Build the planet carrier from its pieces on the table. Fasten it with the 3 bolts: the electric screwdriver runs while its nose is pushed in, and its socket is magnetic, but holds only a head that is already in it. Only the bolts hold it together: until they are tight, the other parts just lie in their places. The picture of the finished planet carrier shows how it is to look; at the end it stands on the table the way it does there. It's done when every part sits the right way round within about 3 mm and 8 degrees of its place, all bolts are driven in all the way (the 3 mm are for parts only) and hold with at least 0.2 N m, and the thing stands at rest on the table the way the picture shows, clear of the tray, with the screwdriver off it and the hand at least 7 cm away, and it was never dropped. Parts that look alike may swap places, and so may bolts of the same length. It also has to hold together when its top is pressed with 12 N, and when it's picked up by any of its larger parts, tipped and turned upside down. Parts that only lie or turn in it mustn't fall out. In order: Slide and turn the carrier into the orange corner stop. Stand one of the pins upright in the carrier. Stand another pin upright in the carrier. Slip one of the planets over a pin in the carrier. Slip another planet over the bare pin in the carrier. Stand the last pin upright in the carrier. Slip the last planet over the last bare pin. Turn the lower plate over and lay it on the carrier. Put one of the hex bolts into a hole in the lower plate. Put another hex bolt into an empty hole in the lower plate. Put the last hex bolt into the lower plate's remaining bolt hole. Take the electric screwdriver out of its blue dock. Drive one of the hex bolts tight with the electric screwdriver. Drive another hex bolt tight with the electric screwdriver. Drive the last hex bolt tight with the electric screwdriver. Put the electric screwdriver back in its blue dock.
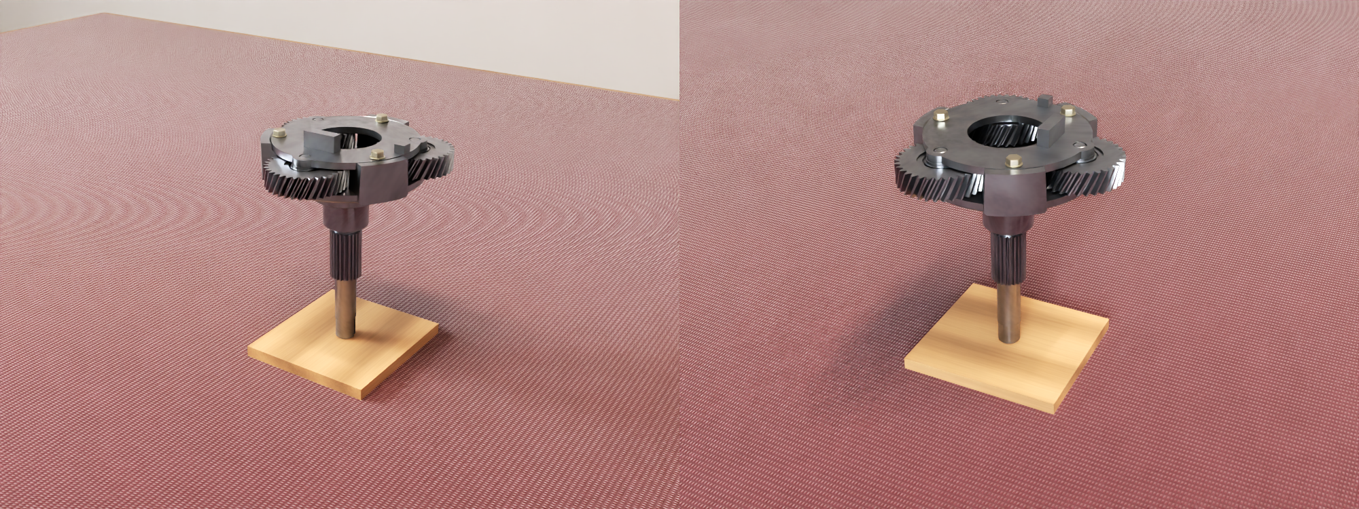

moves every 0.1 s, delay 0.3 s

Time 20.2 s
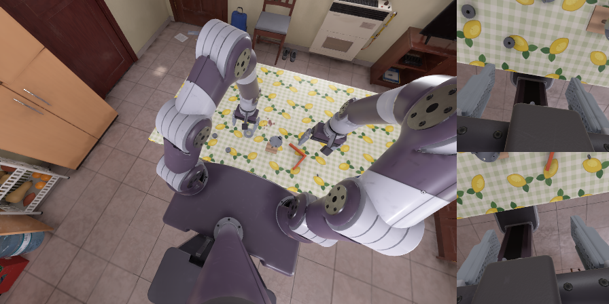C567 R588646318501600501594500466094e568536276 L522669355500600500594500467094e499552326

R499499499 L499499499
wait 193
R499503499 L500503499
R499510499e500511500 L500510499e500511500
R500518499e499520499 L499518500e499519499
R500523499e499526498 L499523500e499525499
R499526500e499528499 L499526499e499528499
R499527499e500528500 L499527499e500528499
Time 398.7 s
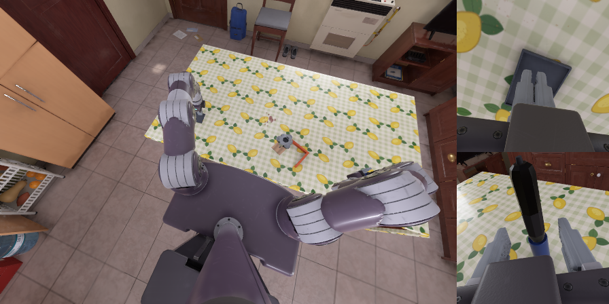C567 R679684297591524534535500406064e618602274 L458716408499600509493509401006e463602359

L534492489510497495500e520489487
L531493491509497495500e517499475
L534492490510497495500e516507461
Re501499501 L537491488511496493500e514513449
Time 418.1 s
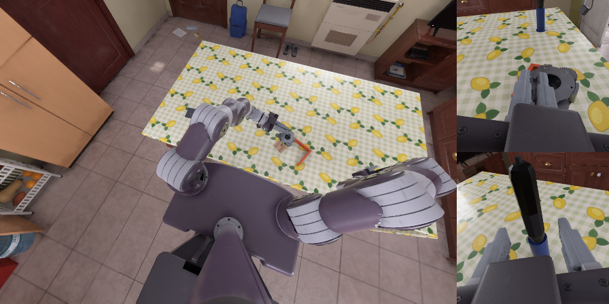C567 R679676297591524534535500406064e617593274 L582684358590519460456524413010e505622343

hold
hold
hold
hold
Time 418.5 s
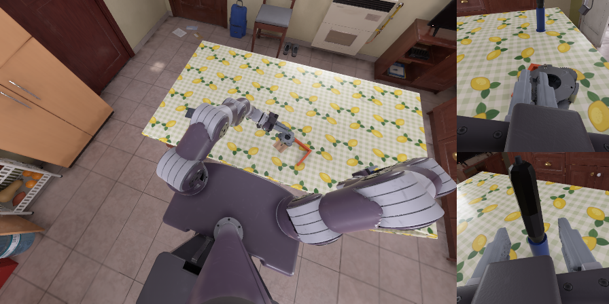C567 R679676297591524534535500406064e617593274 L582684358590519460456524413010e505622343

hold
hold
hold
hold
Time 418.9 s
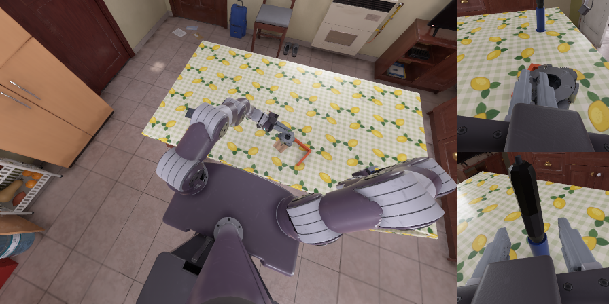C567 R679676297591524534535500406064e617593274 L582684358590519460456524413010e505622343

hold
hold
hold
hold
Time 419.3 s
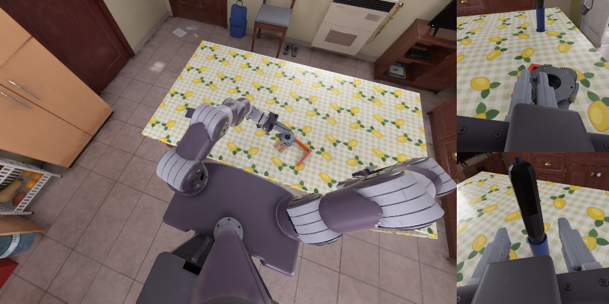C567 R679676297591524534535500406064e617593274 L582684358590519460456524413010e505622343

hold
hold
hold
hold
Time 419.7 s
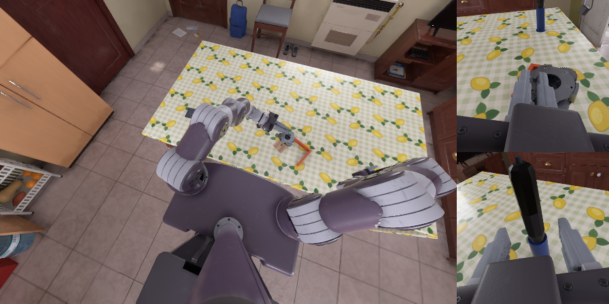C567 R679676297591524534535500406064e617593274 L582684358590519460456524413010e505622343

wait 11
L497498500
L494495501
L489493503500499500500
L484493506501496501504
L477497511502491503500
L469501516502486506500
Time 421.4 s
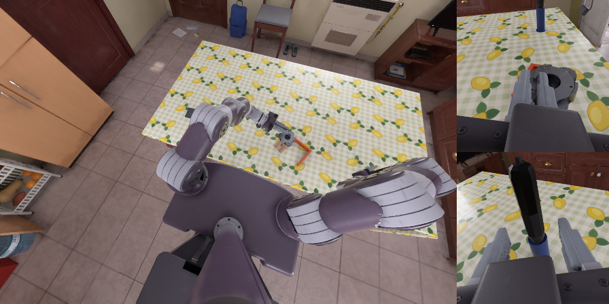C567 R679676297591524534535500406064e616593274 L581683358590519460456524413010e504620344

L462505520502480508500
L456508523502475510500
L452509524501472512500
L452509523500471513500
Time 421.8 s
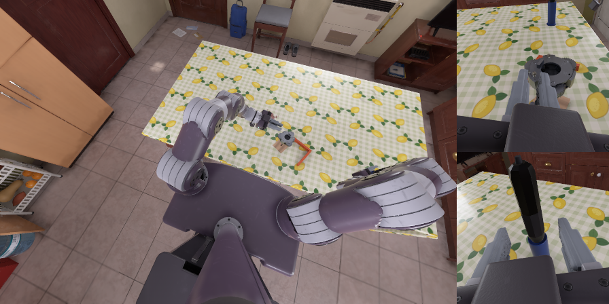C567 R679676297591524534535500406064e617593274 L570683364594526477470524408014e496610344

L453510522498470513503
L453510521497470513500
L453510521496470513496
L454510520494469512497
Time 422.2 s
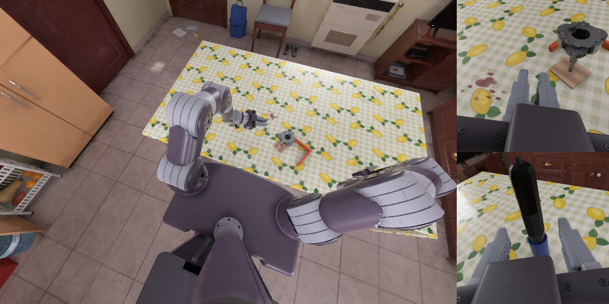C567 R679676297591524534535500406064e617594274 L550687374589542516506523403016e488598340

L454509519493469511500
L454509518492469511500
L454509517490470510500e499491491
L452509517489470509500
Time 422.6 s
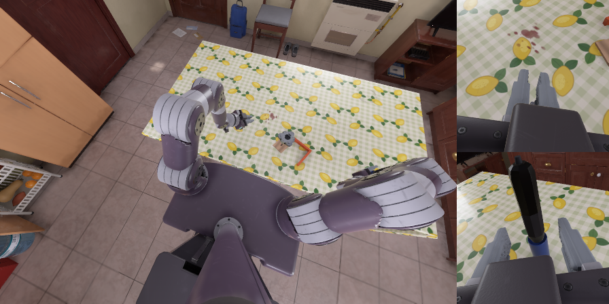C567 R679676297591524534535500406064e617594274 L531692383566558547545520413014e485591336

L450510517487471509500
L447510517485473508500
L446510516485476507500
L447509515485480505500
